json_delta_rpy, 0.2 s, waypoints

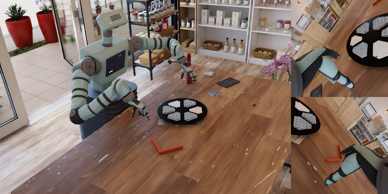R 503 -258 145, 0 0 -100, 98 18 0, 60, tips 12 -10 103, 13 89 104, 5 36 63. L 503 259 147, 0 1 -100, -99 17 0, 81, tips 13 11 103, 18 -89 104, 3 -89 105. Base. Camera 1367 -1303 1007, -54 69 -48, 81 59 -7

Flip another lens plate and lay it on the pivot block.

{"right": {"position": {"x": 1.1, "y": -1.1, "z": -1.0}, "rotation": {"roll": 0.1, "pitch": 0.1, "yaw": 0.0}, "thumb": {"thumb_x": 0.1, "thumb_y": 0.0, "thumb_z": 0.1}, "index": {"index_x": -0.3, "index_y": -0.4, "index_z": 0.1}, "middle": {"middle_x": 0.4, "middle_y": 0.3, "middle_z": 0.7}}, "left": {"position": {"x": 1.1, "y": -1.1, "z": -0.3}, "rotation": {"roll": 0.1, "pitch": 0.1, "yaw": 0.0}, "thumb": {"thumb_x": 0.0, "thumb_y": -0.7, "thumb_z": 0.1}, "middle": {"middle_x": 0.1, "middle_y": 0.1, "middle_z": -0.1}}, "base": {"forward": -9.7, "left": 3.5, "turn_left": 1.5}}
